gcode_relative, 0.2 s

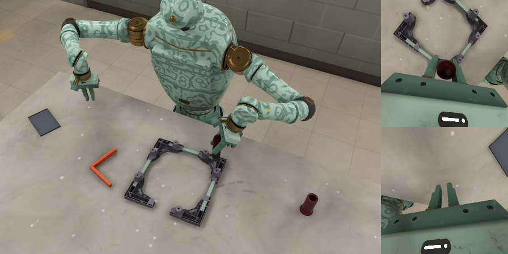R 427 -329 122, 0 0 -100, 50 -86 -1, 15. L 481 291 178, 24 -41 -88, -86 -50 0, 32. Base. Camera 1201 548 1134, -60 -30 -74, -44 90 0

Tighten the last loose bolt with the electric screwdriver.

T2 G91 G1 X0.9 Y-0.4 Z-3.0 A0.0 B0.0 C0.0 S21.6
